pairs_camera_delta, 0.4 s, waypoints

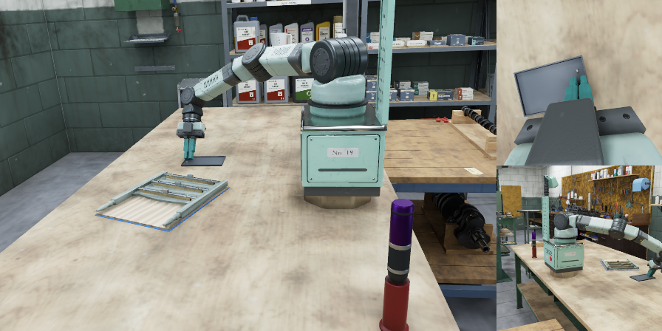R -218 -35 1647, -5 98 -21, -98 -2 18, 7. Camera 1284, -5 -94 -33

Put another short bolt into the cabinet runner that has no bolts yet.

grip=-3
